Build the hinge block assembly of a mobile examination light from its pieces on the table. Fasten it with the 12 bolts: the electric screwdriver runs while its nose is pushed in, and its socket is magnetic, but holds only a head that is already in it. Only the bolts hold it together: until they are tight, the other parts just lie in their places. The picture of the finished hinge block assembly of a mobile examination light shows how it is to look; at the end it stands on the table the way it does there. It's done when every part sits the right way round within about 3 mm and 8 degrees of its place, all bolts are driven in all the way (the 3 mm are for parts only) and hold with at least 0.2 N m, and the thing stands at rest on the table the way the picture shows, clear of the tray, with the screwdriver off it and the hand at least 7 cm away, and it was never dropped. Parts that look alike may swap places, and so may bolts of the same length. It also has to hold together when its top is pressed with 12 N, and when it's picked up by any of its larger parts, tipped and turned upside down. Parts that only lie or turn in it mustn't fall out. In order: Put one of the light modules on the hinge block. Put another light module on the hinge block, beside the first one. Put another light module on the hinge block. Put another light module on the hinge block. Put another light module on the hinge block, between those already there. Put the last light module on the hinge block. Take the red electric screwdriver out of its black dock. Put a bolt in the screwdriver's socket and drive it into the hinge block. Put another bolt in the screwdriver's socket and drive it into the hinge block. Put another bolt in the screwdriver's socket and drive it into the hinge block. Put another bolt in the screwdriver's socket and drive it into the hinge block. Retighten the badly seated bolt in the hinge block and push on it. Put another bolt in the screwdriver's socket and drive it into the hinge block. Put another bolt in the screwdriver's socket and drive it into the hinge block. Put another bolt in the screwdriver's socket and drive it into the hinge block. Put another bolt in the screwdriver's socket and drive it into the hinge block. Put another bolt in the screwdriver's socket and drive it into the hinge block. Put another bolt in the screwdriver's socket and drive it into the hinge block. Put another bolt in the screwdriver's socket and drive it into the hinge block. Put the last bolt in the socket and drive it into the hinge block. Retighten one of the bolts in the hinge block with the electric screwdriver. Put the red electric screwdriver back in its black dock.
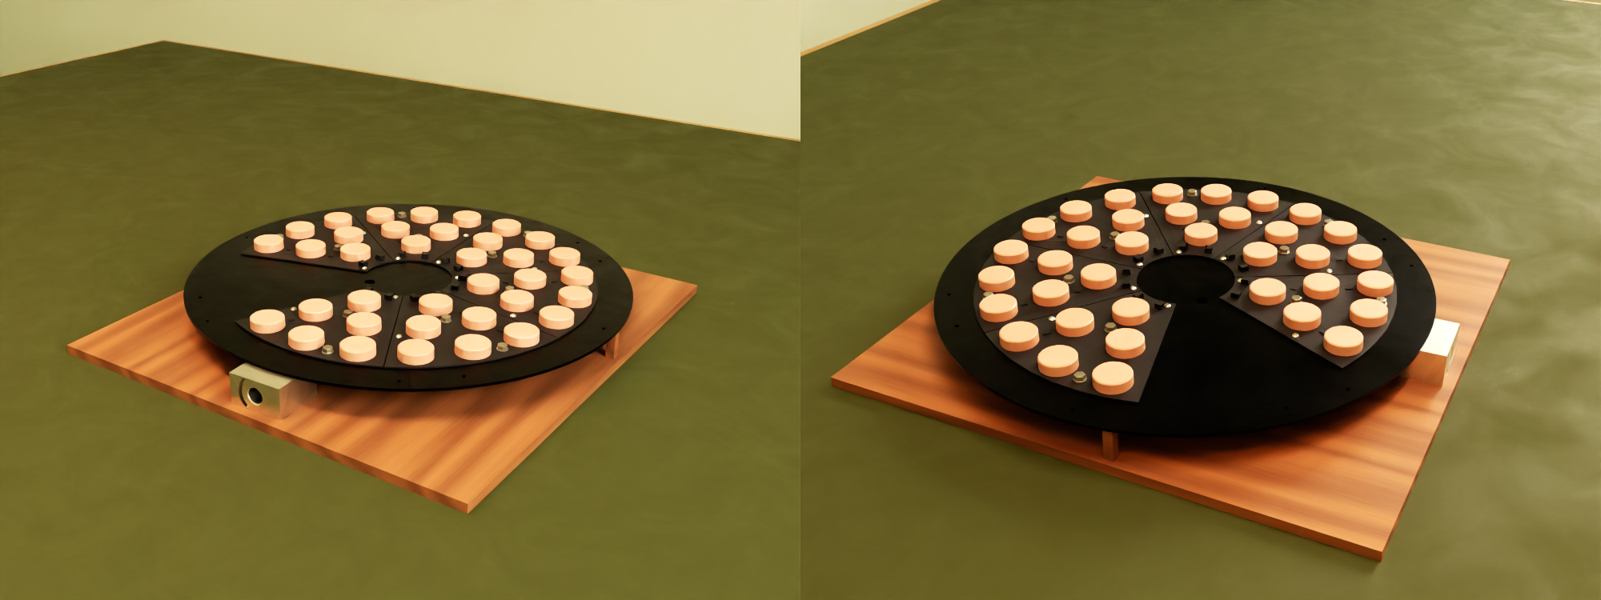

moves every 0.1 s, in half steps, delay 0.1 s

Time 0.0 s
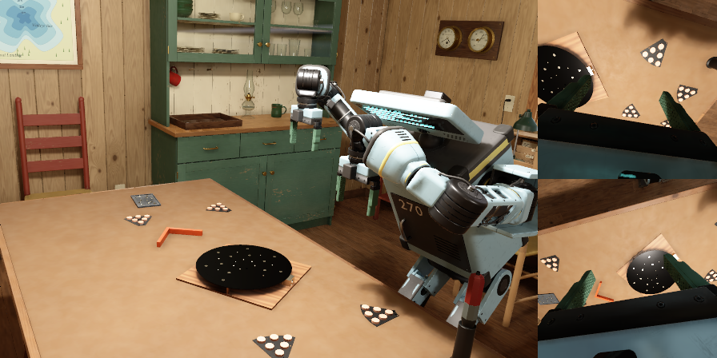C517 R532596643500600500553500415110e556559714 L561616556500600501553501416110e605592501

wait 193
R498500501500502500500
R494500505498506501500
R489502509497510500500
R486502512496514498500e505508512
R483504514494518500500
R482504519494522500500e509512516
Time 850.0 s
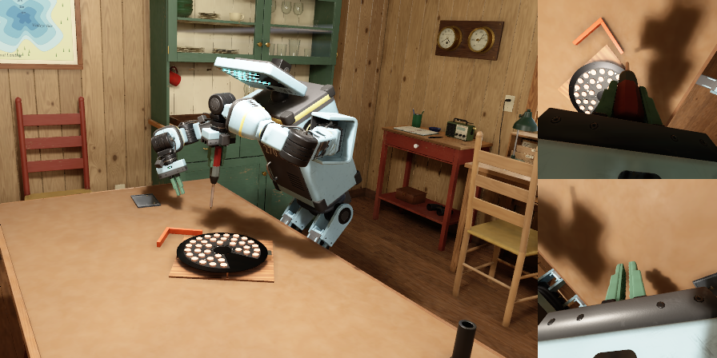C517 R417668715534593487408536513007e412621799 L459620648492599507576501565032e529589608

R427516566547554515500 L514518400498480494500
R428514560543554518500 L514516400496480495500
R438522554536548517500 L514514403496480495500
R452530545527538516500 L512512404496480495500
R468538530519526513500 L514514403496480495500
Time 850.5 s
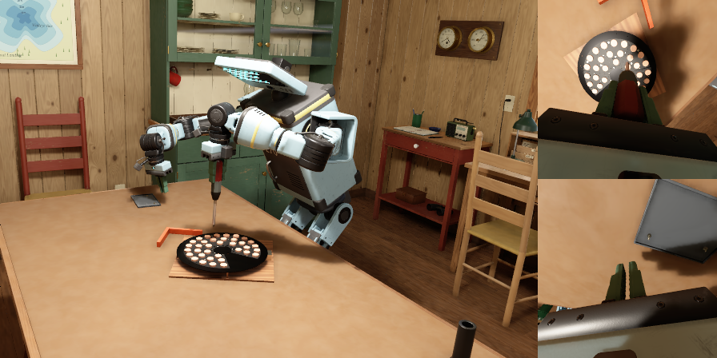C517 R398673732521597511425509566007e412618799 L463625621496600504562499579032e538592605

R480540517511514506500 L514516403496480495500
R492532507505506503500 L510520414497482497500e511500498
R498522501 L509526431497486497500
L506528452496490498500
L505530475499494498500
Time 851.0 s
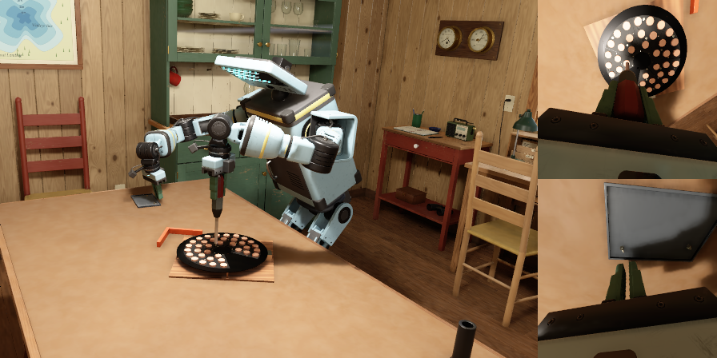C517 R395681736518597517432500573007e412620798 L466631598500600501548499588032e541593604

R500500500 L502522490
L500516497
L500506500
hold
hold
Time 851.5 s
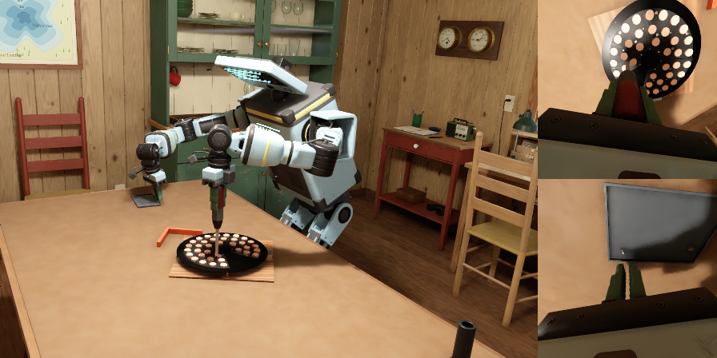C517 R395682735518597517432500573007e412620798 L466636595500600501547499588032e541595604

hold
hold
hold
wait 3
L500500503
L500502503
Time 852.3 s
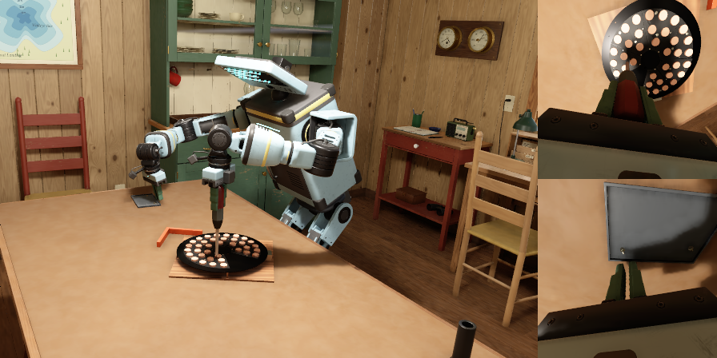C517 R395682736518597517432500573007e412620798 L466636596500600501547499588032e541595604

L500504503
L501506502
L500506500
L500506500
L500506500
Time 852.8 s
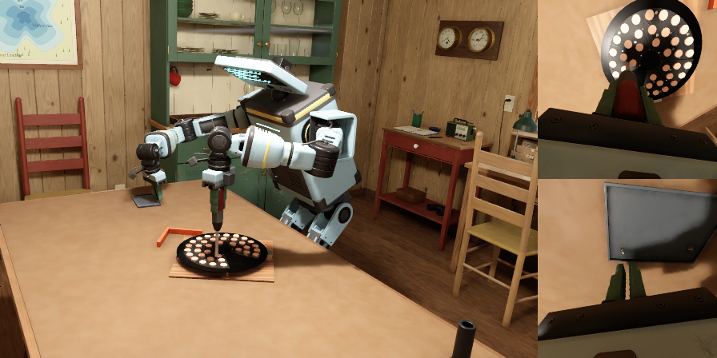C517 R395682735518597517432500573007e412620798 L466639596500600501547499588032e542596604

L500506500
L500498500
hold
hold
hold
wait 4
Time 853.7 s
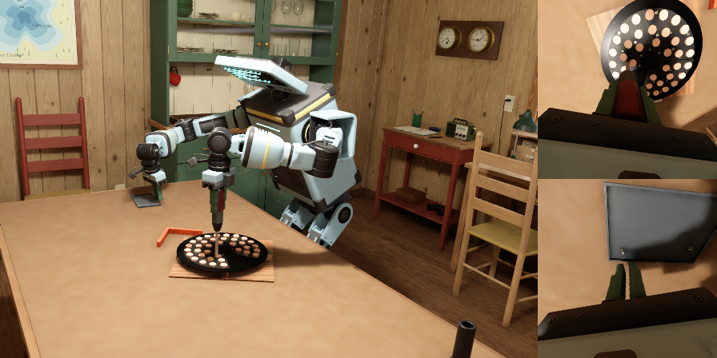C517 R395682736518597517432500573007e412620798 L466639596500600501547499588032e541596604

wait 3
L502498499
L500500497
L500500497
hold
L502498499497500500500
L501498502
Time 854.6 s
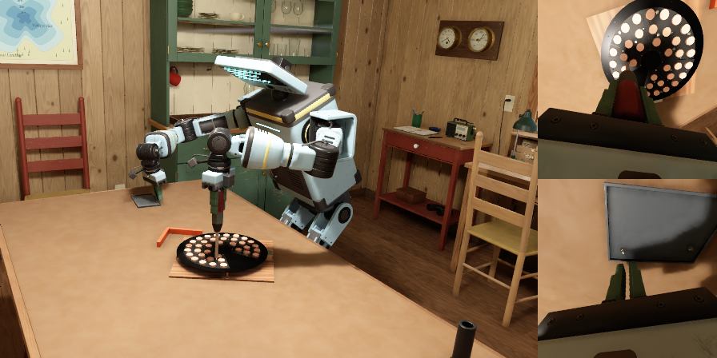C517 R395682736518597517432500573007e412620798 L466639596500600500547500588032e542596604

L500500503
L500500503
L500500503
hold
hold
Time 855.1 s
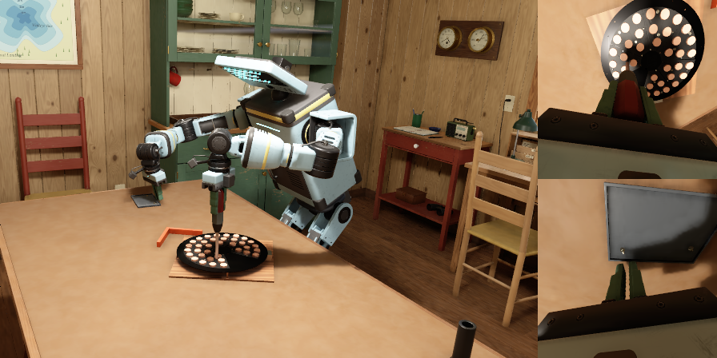C517 R395682735518597517432500573007e412620798 L466640596500600500547500588032e542596604

L500498500
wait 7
R500500500503500497500 L500500500
R500500500508500493500 L500502500
R499502498512498487500 L500506500
R499504498517498483500 L502510499
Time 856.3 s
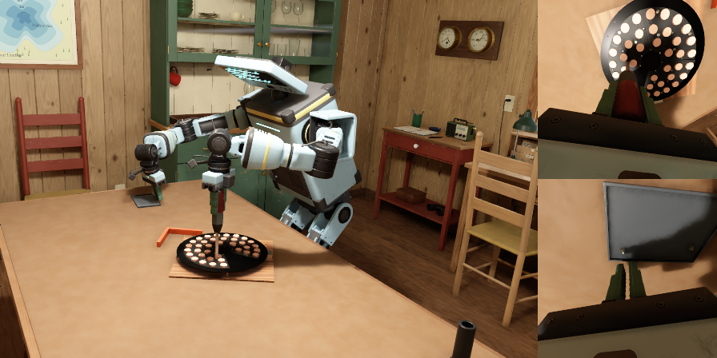C517 R395682735523595522431500573007e412620794 L466640596500600500547500588032e542596604

R499504498517498483500 L502512499
R497502497517498483500 L502512499
R497502497515498484500e502490445
R497504497514498488500
R495504497509500492500
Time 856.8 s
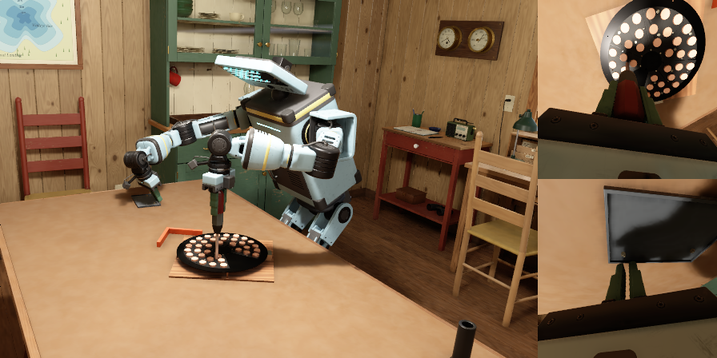C517 R394683735537586536430500572007e413619780 L466640596500600500547500588032e542596604

R496506495e500492479 L500510500
R495506494 L500510500
R495506494
R496506495 L502510499
R497506497
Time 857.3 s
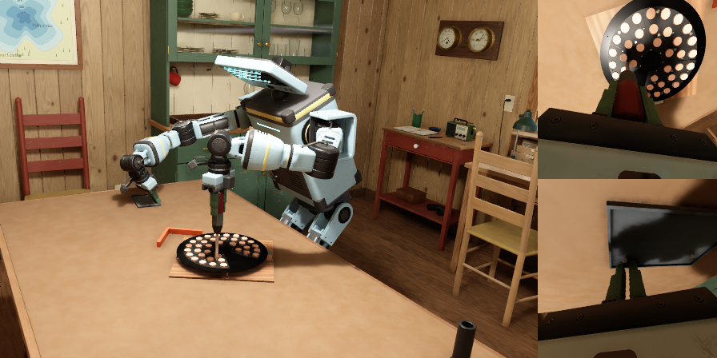C517 R393684734538585537430500572007e413618775 L466641596500600500547500588032e542597604

hold
hold
hold
R499504498500500500503 L500512500
R499504498500500500503
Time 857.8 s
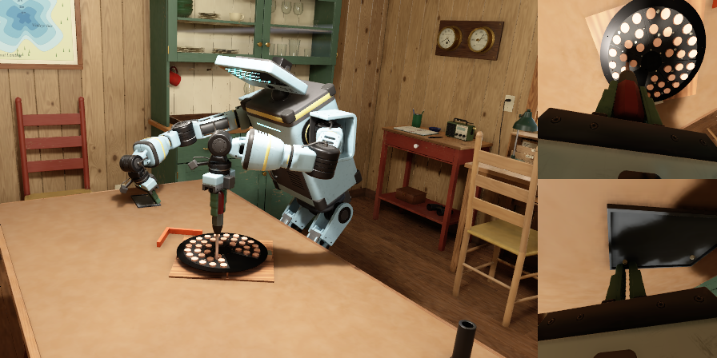C517 R393684734538585537430500572010e414618775 L466641596500600500547501588032e542597604

R497504500498500501496
hold
hold
R500504497500500500500
hold
